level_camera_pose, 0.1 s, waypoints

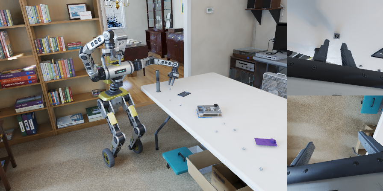R -247 361 1530, 0 100 0, 82 0 58, 110. L 225 767 2195, -34 90 -29, 65 0 -76, 30. Base. Camera 1580, -3 37 93, 100 8 0
R438590633500600500582500558110 L556692799466590471565500424030 B500500500

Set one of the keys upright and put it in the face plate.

R438590632500600500581500559110 L557693799467590471565500424030
